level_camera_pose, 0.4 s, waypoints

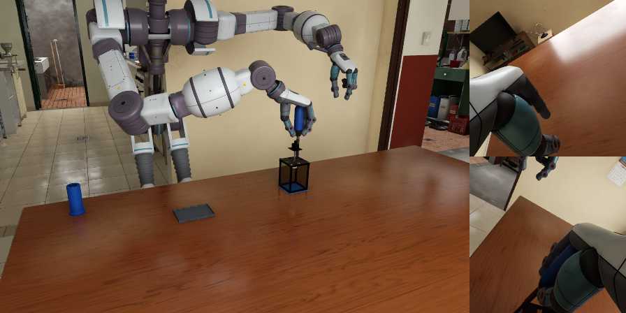R 225 320 1199, 15 99 6, 96 -16 22, 16, tips 21 38 153, 33 75 154, 9 74 155. L 434 227 1422, 0 100 0, -55 0 84, 19, tips 21 -31 153, 23 -85 155, 8 -54 93. Base. Camera 522, 0 33 94, 100 0 0
R556580550515599506596484522016t500500500i500500500m500500500 L609557605500600500445500584019t500500500i500500500m500500500 B500500500

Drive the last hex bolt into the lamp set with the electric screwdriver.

R556581550515599506596484522002t504520494i498485494m500494498 L609557605500600500445500584018m500500499
